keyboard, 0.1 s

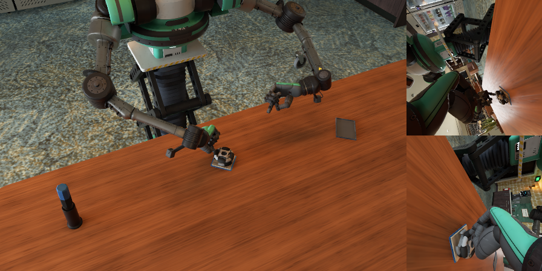R 55 998 939, 54 84 7, -19 4 98, 0, tips 21 44 80, 17 48 124, 6 43 74, -10 40 66, -22 38 60. L 259 906 1055, -62 40 -67, 71 -7 -70, 0, tips 21 -44 81, 17 -47 124, 7 -44 74, -10 -40 66, -23 -39 60. Base. Camera 1810, 1 70 71, 100 -2 0

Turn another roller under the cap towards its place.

-
